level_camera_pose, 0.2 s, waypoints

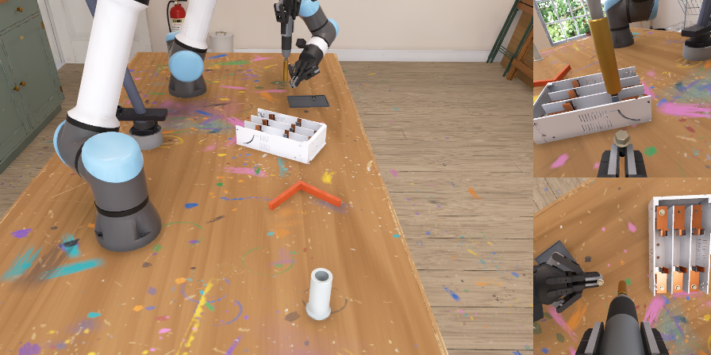R 65 354 1343, 0 100 1, -51 1 -86, 32. L 100 556 1404, -47 42 -77, -80 15 58, 4. Camera 1437, 0 56 83, 100 0 0
R516588586500600501449501414032 L525639601453542423420515558004

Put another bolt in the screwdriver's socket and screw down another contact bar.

R516588586500600501449501414022 L522640597453537420415503552000
